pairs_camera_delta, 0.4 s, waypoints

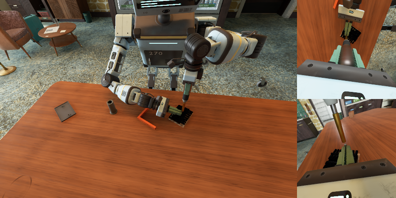R 174 77 783, 94 32 -7, -29 72 -63, 3. L 180 -46 642, 5 67 74, 33 -71 62, 34. Base. Camera 717, -5 -67 -74

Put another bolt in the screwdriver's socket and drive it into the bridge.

R: position x=+0 y=+0 z=+0 grip=-3 | L: position x=-6 y=+2 z=+2 grip=-34 | base forward=+0 left=+0 turn_left=+0.0
